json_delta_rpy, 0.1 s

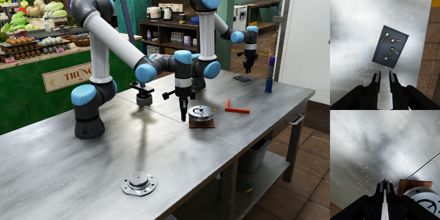R 437 -127 109, 0 -1 -100, -72 69 -1, 4. L 287 739 86, 0 0 -100, 0 100 0, 19. Camera 1184 -959 673, -65 62 -43, 70 71 -4

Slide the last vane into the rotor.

{"right": {"position": {"x": -3.1, "y": 14.7, "z": 17.2}, "rotation": {"roll": -0.1, "pitch": 0.0, "yaw": -5.6}, "grip": 0.00}, "left": {"position": {"x": -0.1, "y": 0.1, "z": 0.0}}}
